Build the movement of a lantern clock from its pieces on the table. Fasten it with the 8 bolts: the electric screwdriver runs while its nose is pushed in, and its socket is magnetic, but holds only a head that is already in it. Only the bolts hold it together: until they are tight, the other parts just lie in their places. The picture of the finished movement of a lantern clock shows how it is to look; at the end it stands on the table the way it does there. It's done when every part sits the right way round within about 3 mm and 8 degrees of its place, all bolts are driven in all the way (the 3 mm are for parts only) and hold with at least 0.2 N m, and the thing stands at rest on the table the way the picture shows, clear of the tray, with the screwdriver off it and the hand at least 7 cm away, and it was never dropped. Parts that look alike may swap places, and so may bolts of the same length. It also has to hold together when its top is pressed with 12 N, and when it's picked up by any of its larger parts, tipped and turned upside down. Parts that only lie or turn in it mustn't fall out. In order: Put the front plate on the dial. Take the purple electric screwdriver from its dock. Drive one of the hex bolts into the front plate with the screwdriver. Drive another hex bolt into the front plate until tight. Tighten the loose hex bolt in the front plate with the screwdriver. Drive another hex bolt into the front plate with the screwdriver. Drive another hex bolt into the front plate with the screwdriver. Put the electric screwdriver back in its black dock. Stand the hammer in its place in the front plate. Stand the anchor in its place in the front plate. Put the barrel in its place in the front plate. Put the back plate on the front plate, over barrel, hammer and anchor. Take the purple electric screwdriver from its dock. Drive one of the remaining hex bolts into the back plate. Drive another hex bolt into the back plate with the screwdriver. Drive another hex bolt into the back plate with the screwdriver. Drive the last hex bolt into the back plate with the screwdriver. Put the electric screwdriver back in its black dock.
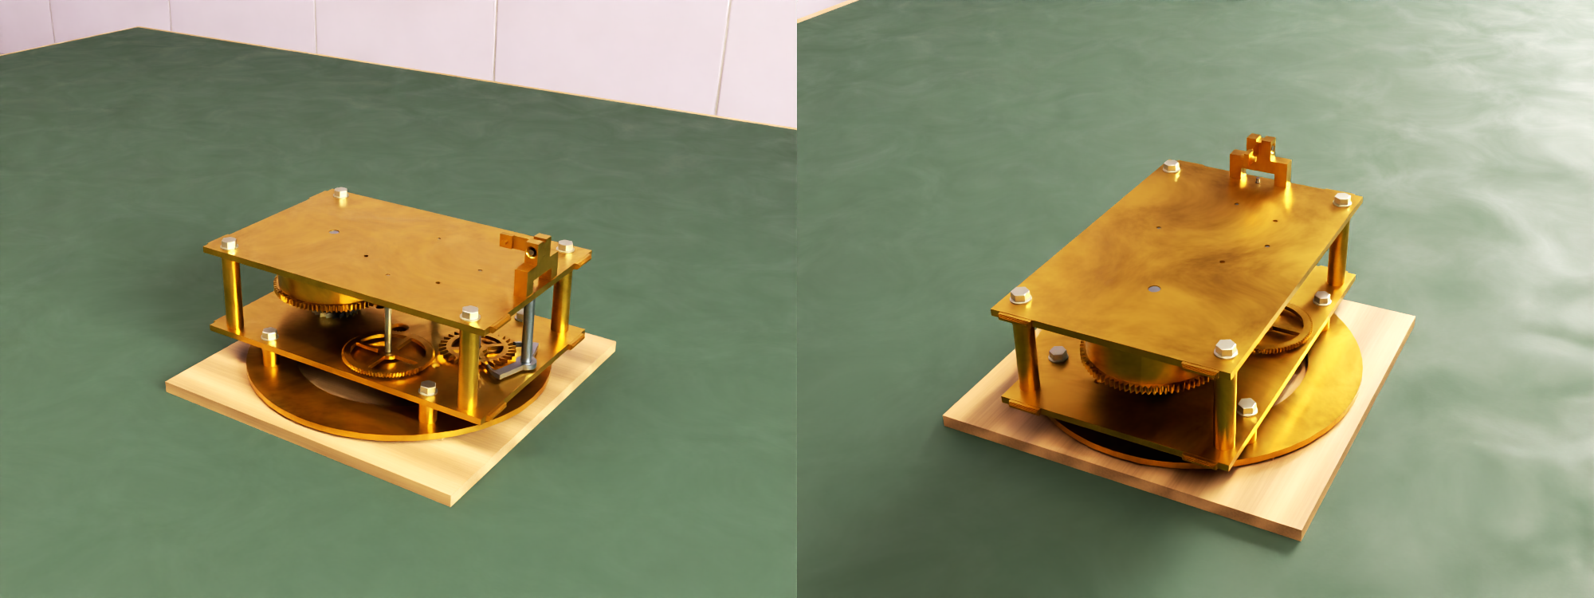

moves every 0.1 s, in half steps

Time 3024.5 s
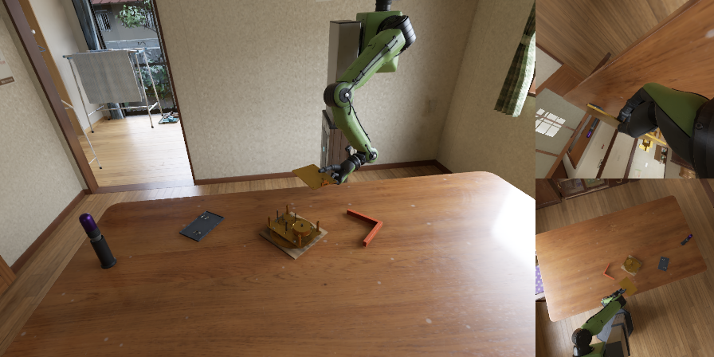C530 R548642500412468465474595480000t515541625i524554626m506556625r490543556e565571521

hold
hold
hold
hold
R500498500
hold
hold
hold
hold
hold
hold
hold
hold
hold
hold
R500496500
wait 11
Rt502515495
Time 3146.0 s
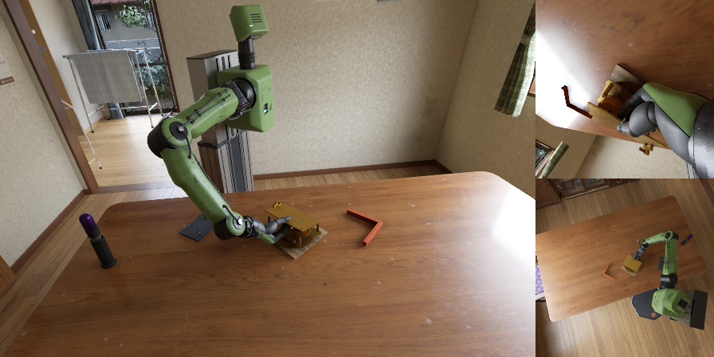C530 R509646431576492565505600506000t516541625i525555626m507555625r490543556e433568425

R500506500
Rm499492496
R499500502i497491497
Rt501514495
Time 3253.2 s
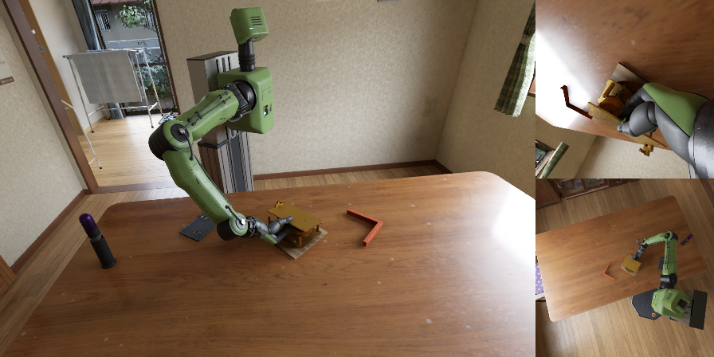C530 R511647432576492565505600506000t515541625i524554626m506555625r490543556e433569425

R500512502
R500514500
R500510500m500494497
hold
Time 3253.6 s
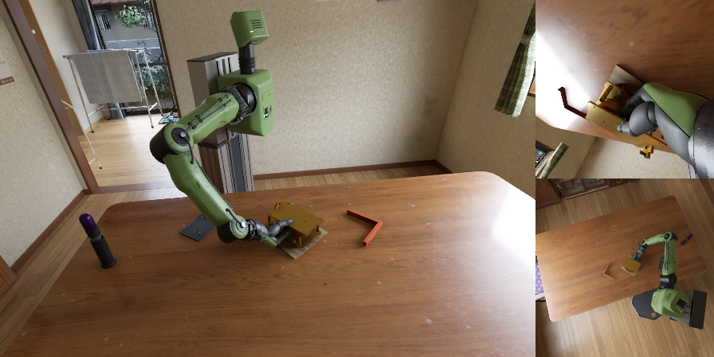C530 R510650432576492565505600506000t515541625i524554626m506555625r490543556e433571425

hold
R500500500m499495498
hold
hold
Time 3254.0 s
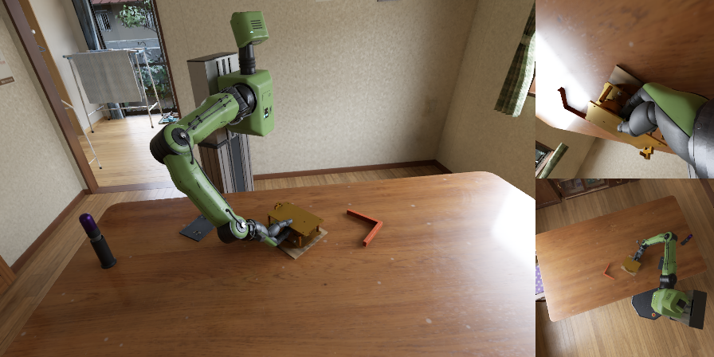C530 R510650432576492565505600506000t515541625i524554626m506555625r490543556e433572425

hold
hold
hold
hold
hold
hold
hold
hold
hold
hold
hold
Rt501513495
hold
hold
hold
hold
hold
hold
hold
hold
hold
hold
hold
Rm500494497
hold
hold
Rm499495497
hold
hold
hold
hold
hold
hold
hold
hold
hold
Rm500495498
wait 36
Ri497489495
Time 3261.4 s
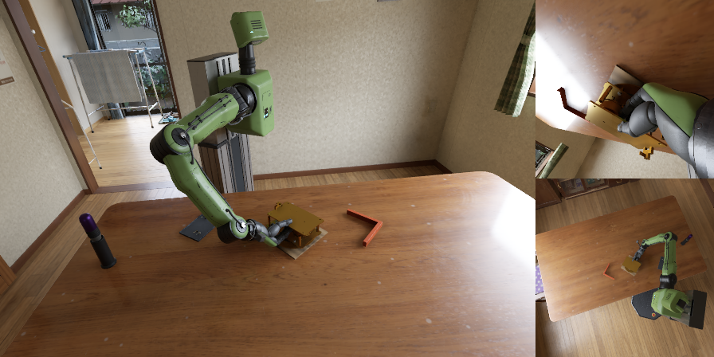C530 R510650432576492565505600506000t515541625i524554626m507554625r490543556e433572425

hold
hold
hold
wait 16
R500502500
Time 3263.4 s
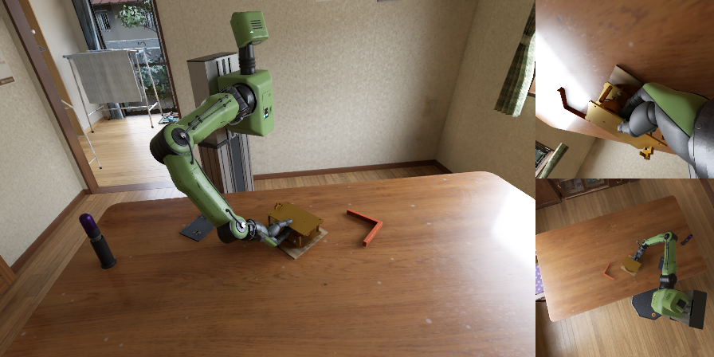C530 R510650432576492565505600506000t515541625i523554626m507554625r490543556e433572425

R500504500
hold
Ri498490496
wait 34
Rt501514495
hold
hold
hold
Ri498491497
hold
hold
hold
hold
hold
hold
hold
hold
hold
hold
hold
hold
hold
hold
hold
hold
hold
hold
hold
hold
Ri499491496
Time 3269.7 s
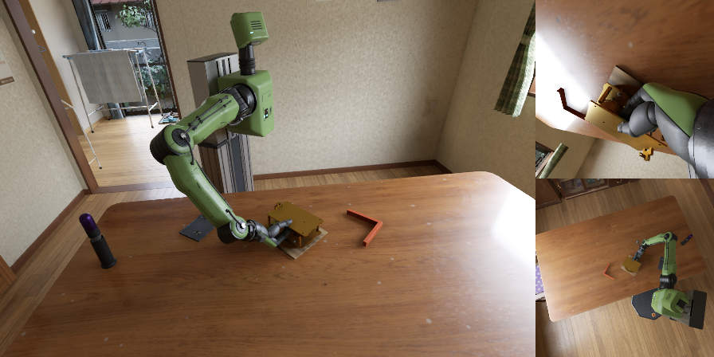C530 R510651432576493565505600505000t515541625i523554626m506554625r490543556e433572425

hold
hold
hold
hold
hold
hold
hold
hold
hold
hold
hold
hold
hold
hold
hold
hold
Rt502514495
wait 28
R502498501
hold
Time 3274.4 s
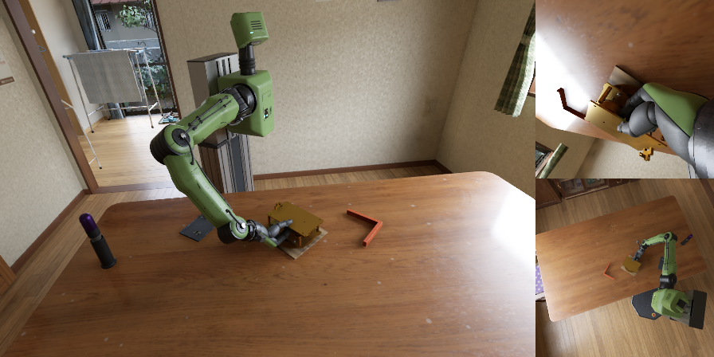C530 R510651432576493565505600505000t515541625i524553625m507554625r490543556e433572425

hold
hold
R500498500
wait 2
R500498502
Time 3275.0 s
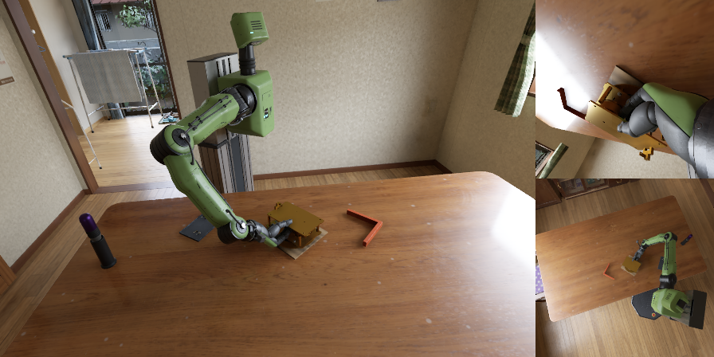C530 R510650432576492565505600506000t515541625i524554626m507554625r490543556e433572425

hold
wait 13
Ri497490496
hold
hold
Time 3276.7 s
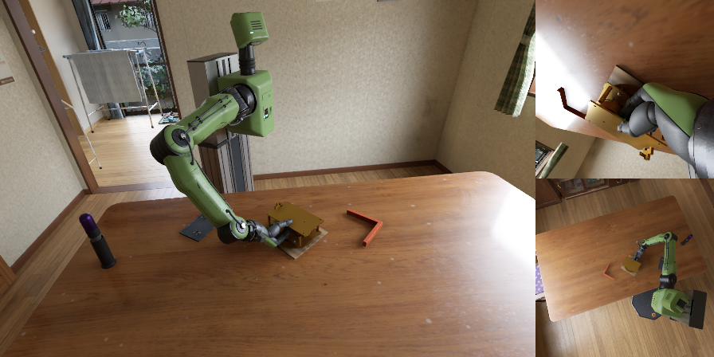C530 R510650432576492565505600506000t515541625i524554626m507554625r490543556e433572425

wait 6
Ri498491496
hold
Rt501514495
hold
hold
hold
Rm499494497
hold
hold
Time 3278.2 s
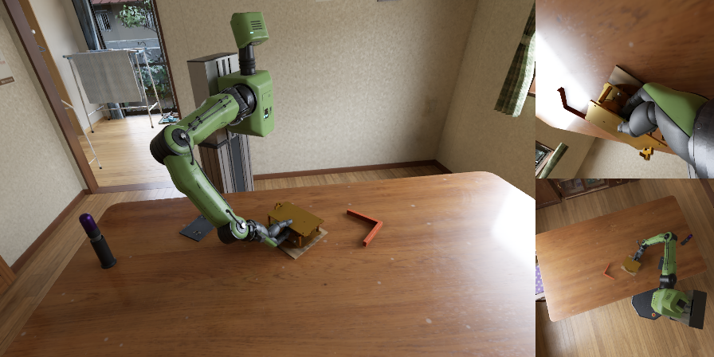C530 R510650432576492565505600506000t515541625i523554625m506554625r490543556e433572425

hold
hold
hold
hold
hold
hold
hold
hold
hold
hold
hold
hold
hold
Ri498491497
hold
hold
hold
hold
hold
hold
hold
hold
hold
hold
hold
hold
Rt501513495
hold
hold
hold
hold
hold
hold
hold
hold
hold
hold
hold
hold
hold
hold
hold
hold
Rt500513495
hold
hold
hold
hold
hold
hold
hold
hold
hold
hold
hold
hold
hold
hold
hold
hold
hold
hold
hold
Rt501513496
hold
hold
Rt501513495i498490496
hold
hold
hold
hold
hold
hold
hold
hold
hold
hold
hold
hold
hold
hold
hold
hold
hold
hold
hold
hold
hold
hold
hold
hold
hold
hold
hold
hold
hold
hold
hold
hold
hold
hold
hold
hold
hold
hold
hold
hold
hold
hold
hold
hold
hold
hold
hold
hold
hold
hold
hold
hold
hold
hold
hold
hold
hold
R500500500
hold
hold
hold
hold
hold
hold
hold
hold
hold
hold
hold
hold
hold
hold
hold
hold
hold
hold
hold
hold
hold
hold
hold
hold
hold
hold
hold
hold
hold
hold
hold
hold
hold
hold
hold
hold
hold
hold
hold
hold
hold
hold
hold
hold
hold
hold
hold
hold
hold
hold
hold
hold
hold
hold
hold
hold
hold
hold
hold
hold
hold
hold
hold
hold
hold
hold
hold
hold
hold
hold
hold
hold
hold
hold
hold
hold
hold
hold
hold
hold
hold
hold
hold
hold
hold
hold
hold
hold
hold
hold
hold
hold
hold
hold
hold
hold
hold
hold
hold
R500498502
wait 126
Rm500494496
hold
R500498500
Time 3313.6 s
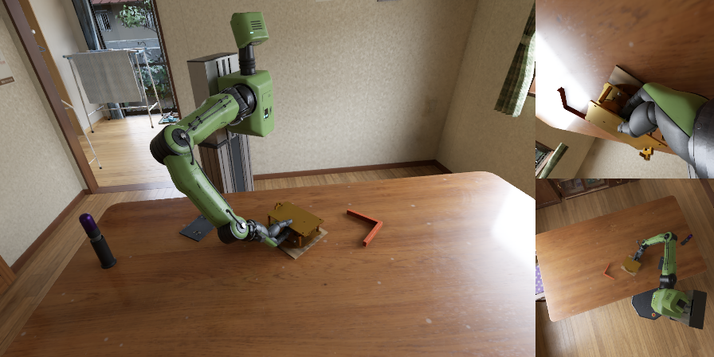C530 R511650432576492565505600506000t515541624i523554626m506554624r490543556e433572425

Rm499494497
hold
hold
Rm500494497
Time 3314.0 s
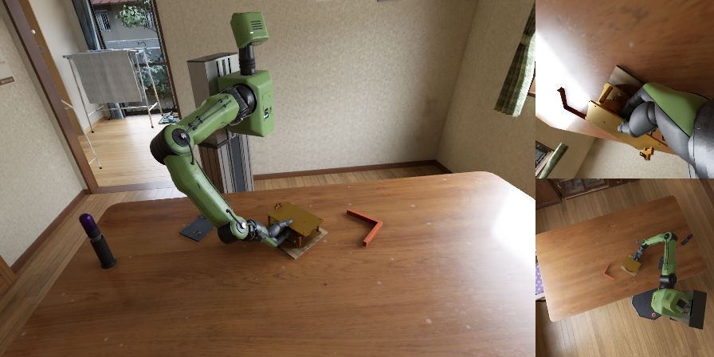C530 R511650432576492565505600506000t515541624i523554626m506554625r490543556e433572425

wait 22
Rt502513495
hold
hold
hold
hold
hold
hold
hold
hold
hold
hold
R500498498
hold
hold
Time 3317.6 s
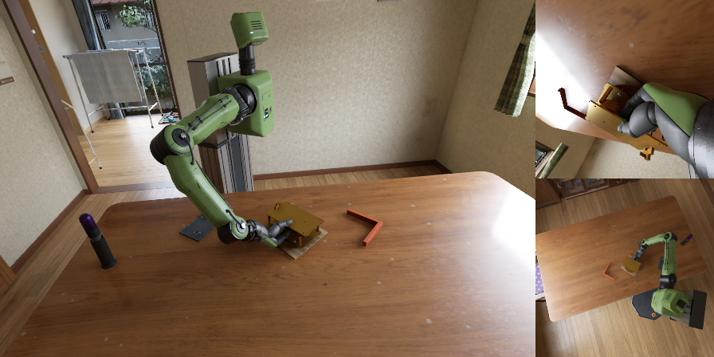C530 R511650432576492565505600506000t515541624i523554626m506554625r490543556e433572425

hold
hold
Rt501513496
hold
hold
hold
hold
hold
hold
hold
hold
hold
Rm499495498
hold
hold
Rm500494497
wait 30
Ri499491496
hold
hold
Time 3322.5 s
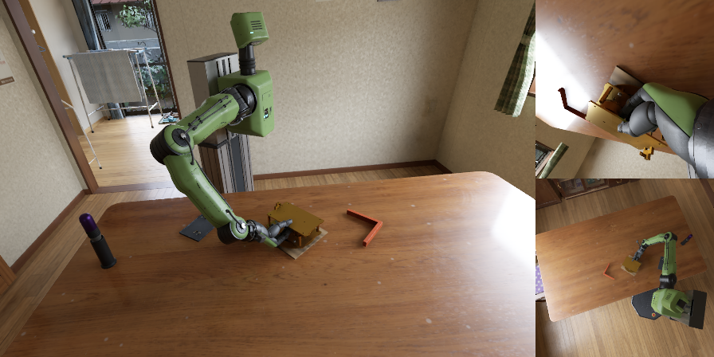C530 R510650432576492565505600506000t515541625i524554625m506554625r490543556e433572425

hold
hold
hold
Rm499495498
hold
hold
Rt502513495
Rm500494497
hold
Rt501513495
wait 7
Ri497490496
hold
hold
hold
hold
hold
hold
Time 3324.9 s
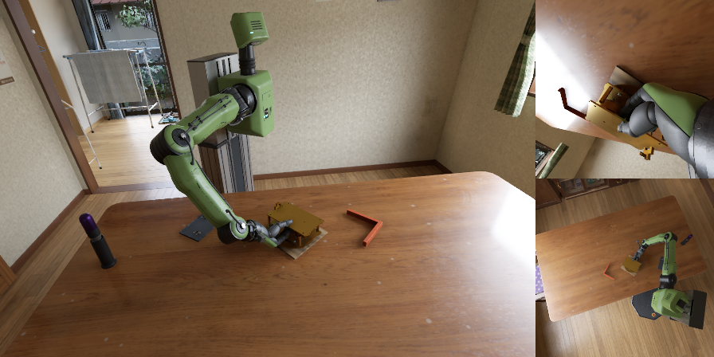C530 R510650432576492565505600506000t515541624i524554625m506554625r490543556e433572425

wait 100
R500500502
hold
R499500504
hold
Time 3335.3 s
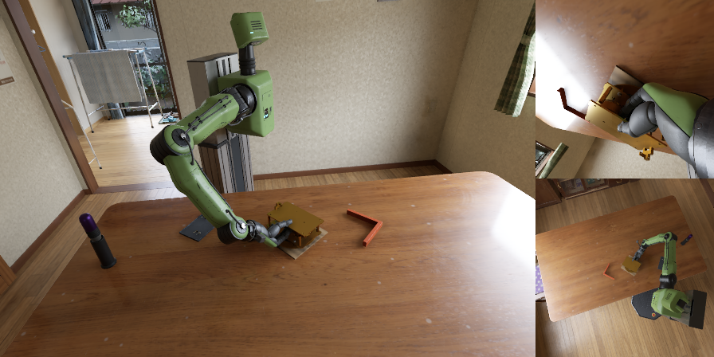C530 R510650432576492565505600506000t515541624i524554625m506554625r490543556e433572425

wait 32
Rt501514495
hold
hold
hold
hold
hold
hold
hold
hold
hold
hold
hold
hold
hold
hold
hold
hold
hold
hold
hold
hold
hold
Rm500495498
hold
hold
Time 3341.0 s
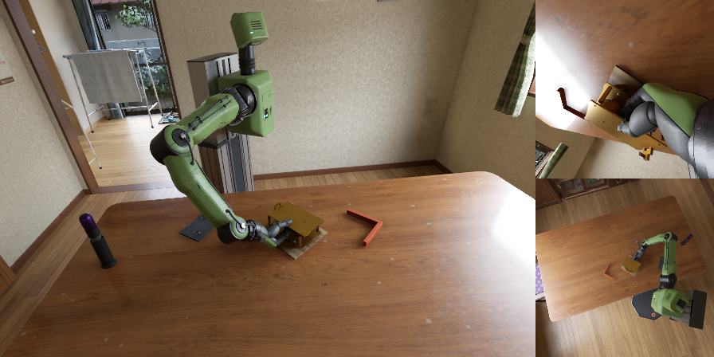C530 R510650432576492565505600506000t515541625i524554625m507554625r490543556e433572425

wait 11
Rt502514495
Rm499495497
hold
hold
hold
hold
hold
hold
hold
hold
Ri498491497
hold
hold
Rt501514495
hold
hold
hold
hold
hold
hold
hold
hold
hold
Ri497490496m499495498
hold
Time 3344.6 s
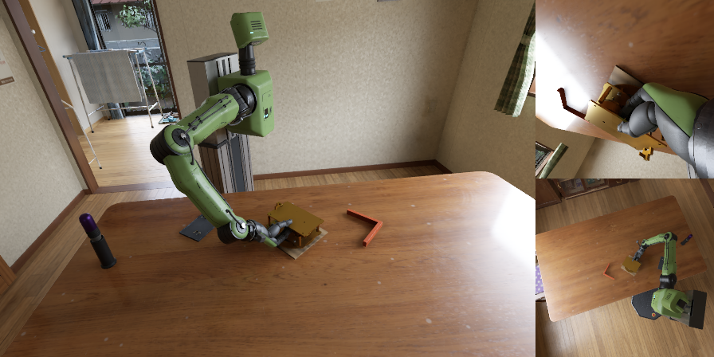C530 R510650432576492565505600506000t515541625i523554626m506554625r490543556e433572425

hold
hold
Ri499491496
hold
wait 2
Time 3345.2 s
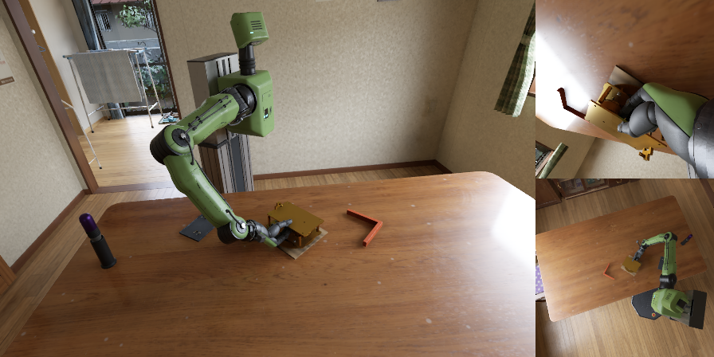C530 R510650432576492565505600506000t515541625i524554625m506554625r490543556e433572425

Rm500495497
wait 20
Rt502514495
Ri497490497
hold
Ri497490496
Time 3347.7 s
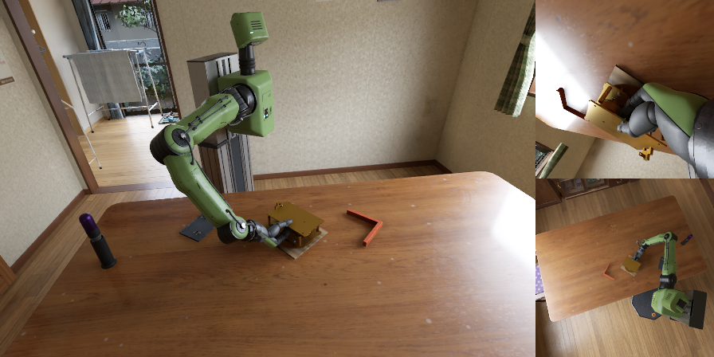C530 R510650432576492565505600506000t515541625i523554626m507554625r490543556e433572425

hold
hold
Ri498491496
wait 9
Rt501514495
hold
hold
hold
Ri499491497
hold
hold
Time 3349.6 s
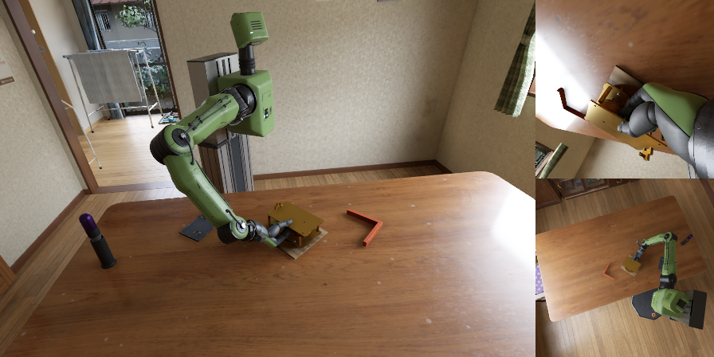C530 R510650432576492565505600506000t515541625i524554626m507554625r490543556e433572425

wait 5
Rm499496498
hold
hold
Rm500495498
hold
hold
hold
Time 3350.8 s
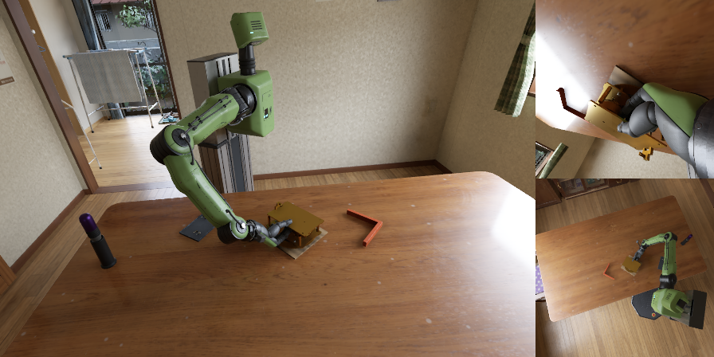C530 R510650432576492565505600506000t515541625i524554626m507554625r490543556e433572425

hold
Ri497490496
hold
hold
hold
R500496502
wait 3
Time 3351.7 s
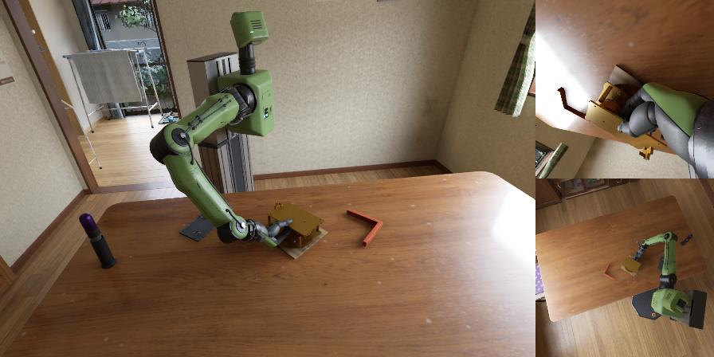C530 R510650432576492565505600506000t515541625i523554626m507554625r490543556e433572425

hold
Ri498491496
hold
hold
hold
hold
hold
hold
hold
hold
hold
hold
hold
hold
hold
Rm499495497
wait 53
Rt501514495
hold
hold
hold
hold
hold
hold
hold
hold
hold
hold
hold
hold
hold
hold
hold
hold
hold
hold
hold
hold
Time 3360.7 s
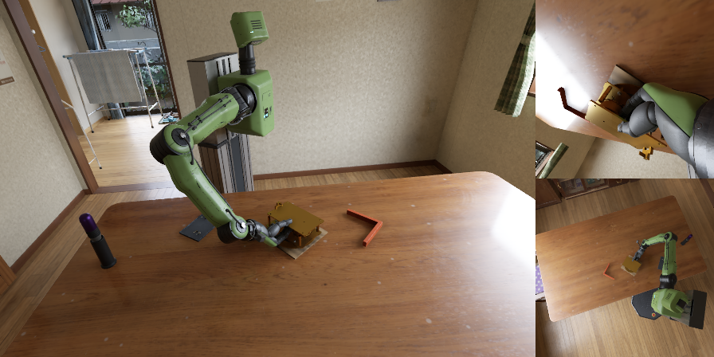C530 R510650432576492565505600506000t515541624i523554626m506555625r490543556e433572425

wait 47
Rt500514495
hold
hold
hold
hold
Rt501514495
hold
hold
hold
hold
hold
hold
hold
hold
hold
hold
hold
hold
hold
hold
R500500500
R500502500
hold
hold
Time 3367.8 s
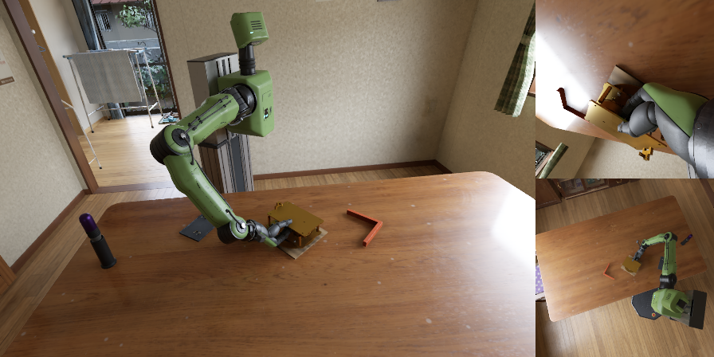C530 R510650432576492565505600506000t515541625i523554625m506554625r490543556e433572425

hold
hold
hold
hold
hold
hold
hold
Rm500496498
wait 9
Rt502514495
hold
hold
hold
hold
hold
hold
Ri499492497
hold
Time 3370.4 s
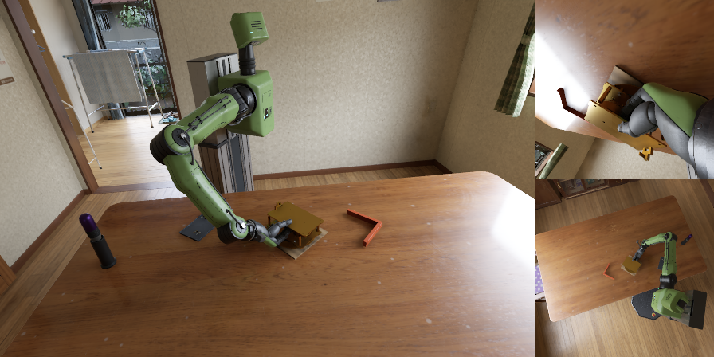C530 R510650432576492565505600506000t515541625i524554625m507554625r490543556e433572425

hold
hold
hold
hold
hold
hold
hold
hold
Rt501515495
hold
hold
hold
Rt501515494
hold
Ri497491497
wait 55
R500498502
hold
hold
